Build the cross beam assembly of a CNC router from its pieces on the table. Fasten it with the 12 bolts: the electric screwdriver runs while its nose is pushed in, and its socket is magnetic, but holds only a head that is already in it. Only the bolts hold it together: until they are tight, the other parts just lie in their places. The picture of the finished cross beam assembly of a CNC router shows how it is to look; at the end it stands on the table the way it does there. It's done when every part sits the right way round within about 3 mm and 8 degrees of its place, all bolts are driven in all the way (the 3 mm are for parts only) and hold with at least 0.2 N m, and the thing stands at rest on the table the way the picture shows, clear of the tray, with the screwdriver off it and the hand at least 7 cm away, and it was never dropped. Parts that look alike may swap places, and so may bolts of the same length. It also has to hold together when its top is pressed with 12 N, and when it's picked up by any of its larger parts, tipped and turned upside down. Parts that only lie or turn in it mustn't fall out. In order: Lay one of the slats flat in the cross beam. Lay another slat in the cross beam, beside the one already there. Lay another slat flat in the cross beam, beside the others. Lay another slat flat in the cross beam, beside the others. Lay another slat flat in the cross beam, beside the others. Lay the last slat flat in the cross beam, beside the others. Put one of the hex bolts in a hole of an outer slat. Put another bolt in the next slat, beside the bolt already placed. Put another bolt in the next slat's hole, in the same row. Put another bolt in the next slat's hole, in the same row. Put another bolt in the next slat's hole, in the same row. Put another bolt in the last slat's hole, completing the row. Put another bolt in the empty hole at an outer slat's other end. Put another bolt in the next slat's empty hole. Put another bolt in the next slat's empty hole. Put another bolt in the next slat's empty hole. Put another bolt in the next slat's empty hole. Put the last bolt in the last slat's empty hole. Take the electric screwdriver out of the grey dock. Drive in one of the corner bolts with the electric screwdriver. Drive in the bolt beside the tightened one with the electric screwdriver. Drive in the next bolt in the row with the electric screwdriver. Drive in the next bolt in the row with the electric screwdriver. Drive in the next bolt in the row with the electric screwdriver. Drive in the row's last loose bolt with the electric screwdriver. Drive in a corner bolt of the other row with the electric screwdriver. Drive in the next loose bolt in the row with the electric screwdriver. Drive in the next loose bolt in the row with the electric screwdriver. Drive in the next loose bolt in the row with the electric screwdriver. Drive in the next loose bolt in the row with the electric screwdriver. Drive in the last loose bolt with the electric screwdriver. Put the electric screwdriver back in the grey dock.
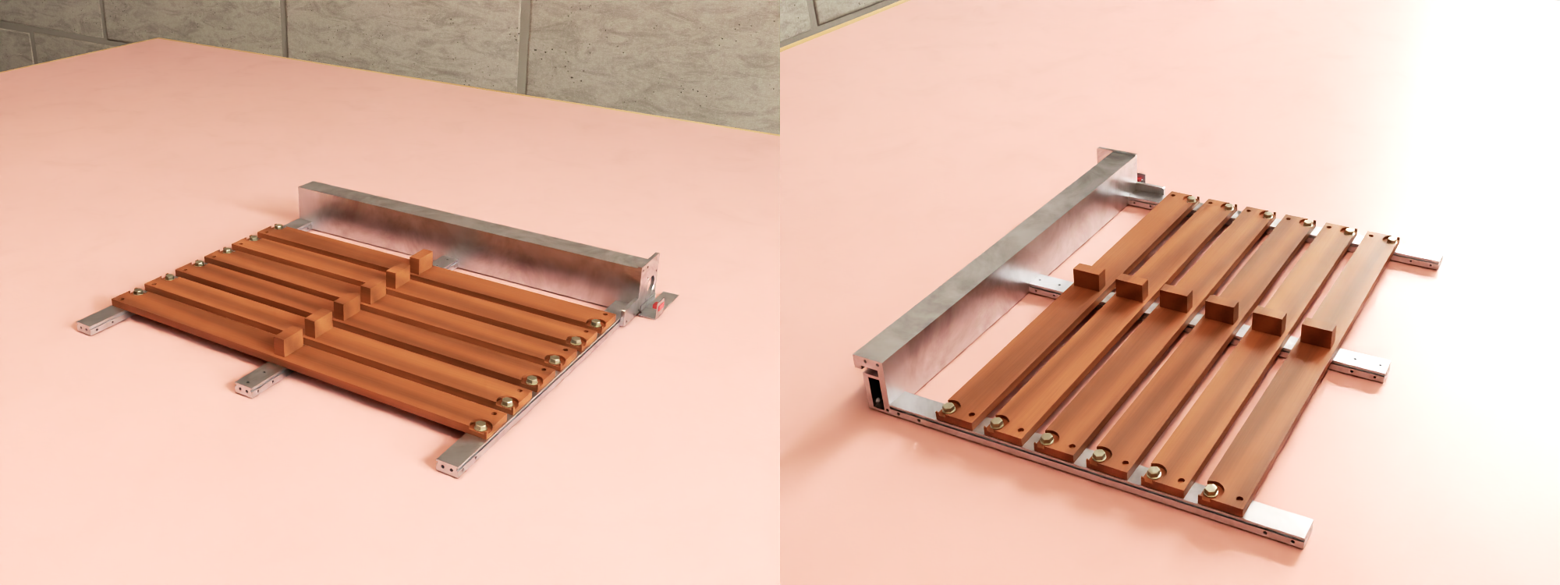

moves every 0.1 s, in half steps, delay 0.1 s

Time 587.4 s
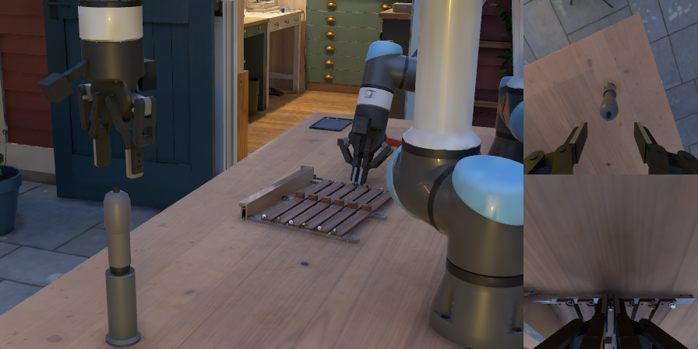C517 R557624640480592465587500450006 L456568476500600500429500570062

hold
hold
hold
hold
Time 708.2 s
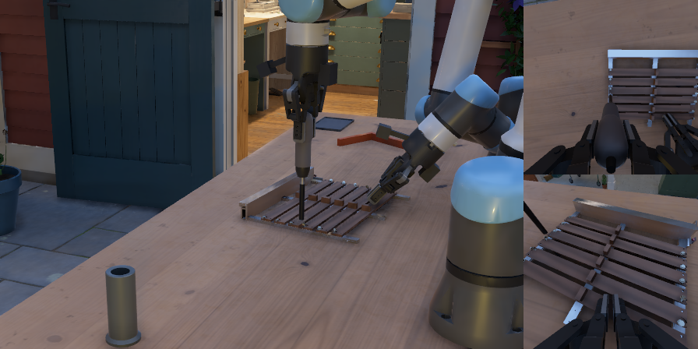C517 R561622607436576507511501599006 L522582577500600499550501587034

hold
hold
hold
hold
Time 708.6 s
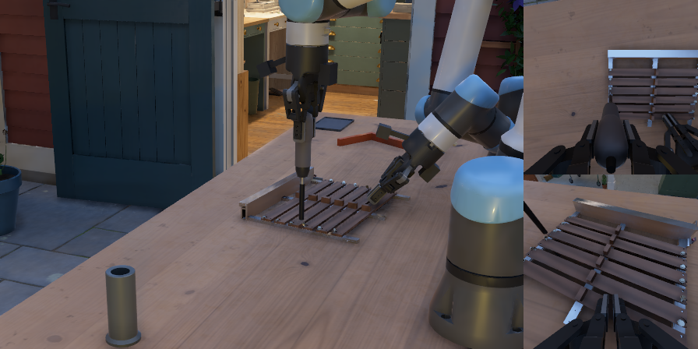C517 R561622607436576507511501599006 L522582577500600499550501587034

hold
hold
hold
hold
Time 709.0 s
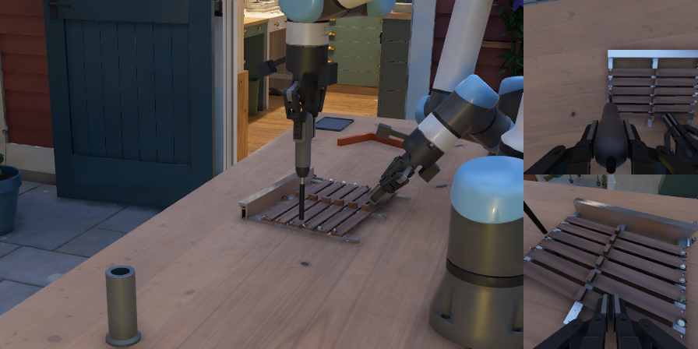C517 R561622607436576507511501599006 L522582577500600499550501587034

hold
hold
hold
hold
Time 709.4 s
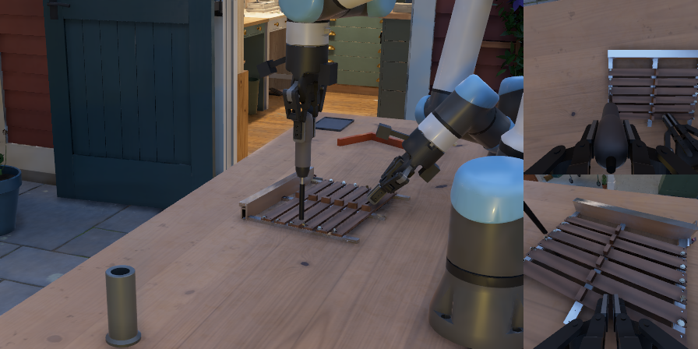C517 R561622607436576507511501599006 L522582577500600499550501587034

hold
hold
hold
hold
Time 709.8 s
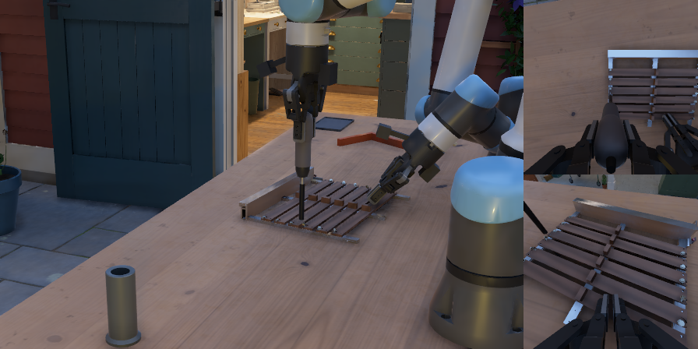C517 R561622607436576507511501599006 L522582577500600499550501587034

hold
hold
hold
hold
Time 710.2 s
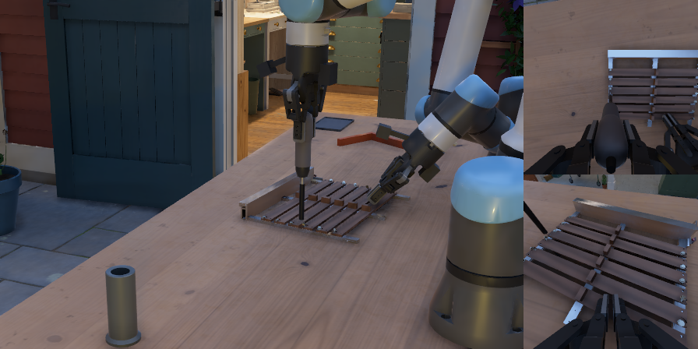C517 R561622607436576507511501599006 L522582577500600499550501587034

hold
hold
hold
hold
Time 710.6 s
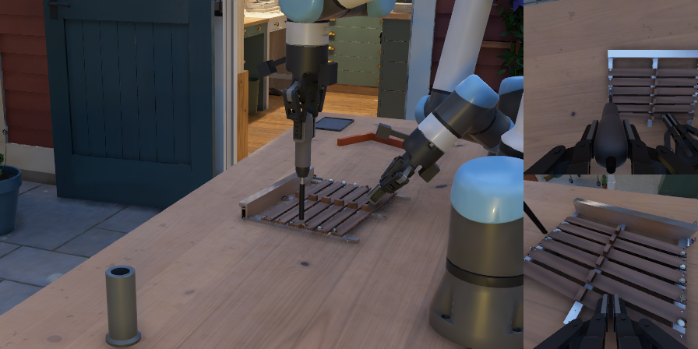C517 R561622607436576507511501599006 L522582577500600499550501587034

hold
hold
hold
hold
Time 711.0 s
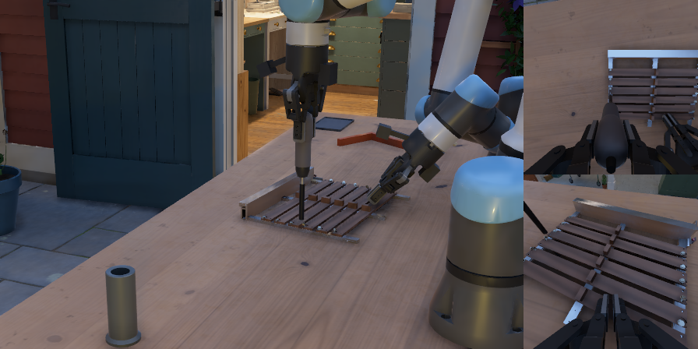C517 R561622607436576507511501599006 L522582577500600499550501587034

hold
hold
hold
hold
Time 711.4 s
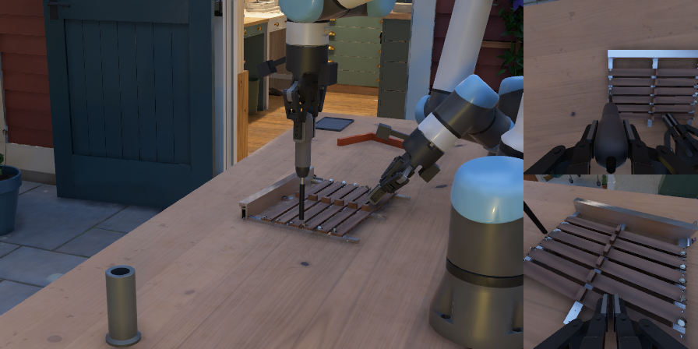C517 R561622607436576507511501599006 L522582577500600499550501587034

hold
hold
hold
hold
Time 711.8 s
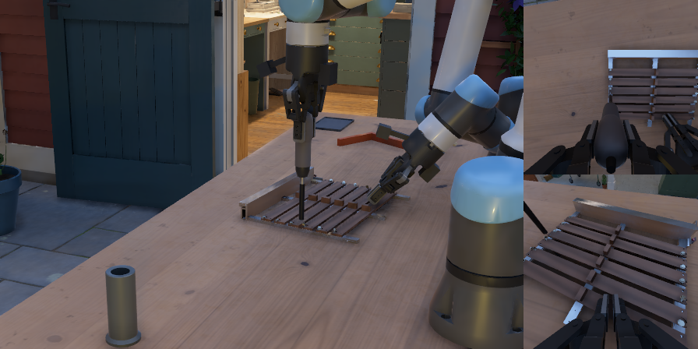C517 R561622607436576507511501599006 L522582577500600499550501587034

hold
hold
L501498497
L503498496
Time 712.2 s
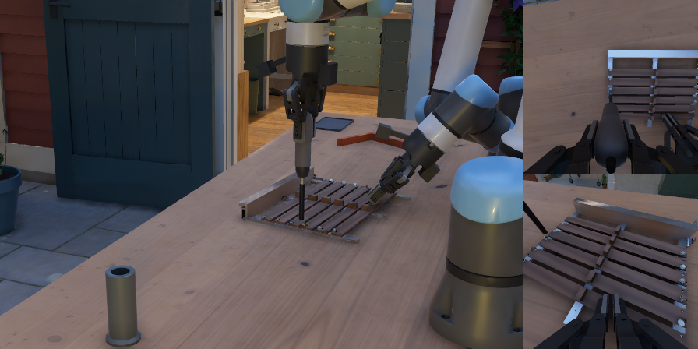C517 R561622607436576507511501599006 L522582577500600499550501587034

L507500497
L507502497
L507504497
L505506497
